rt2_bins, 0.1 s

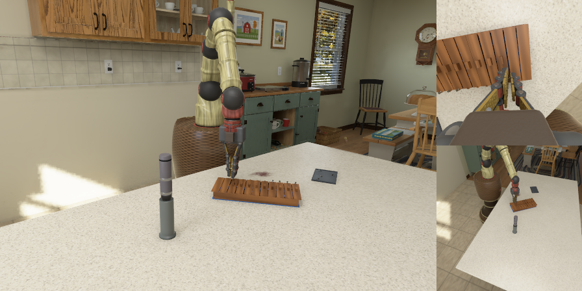R 524 -300 68, 1 1 -100, -85 -53 -2, 4. Base. Camera 1307 -1064 474, -72 64 -27, 66 75 2

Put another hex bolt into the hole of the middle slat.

0 138 138 129 128 130 132 252 128 128 128
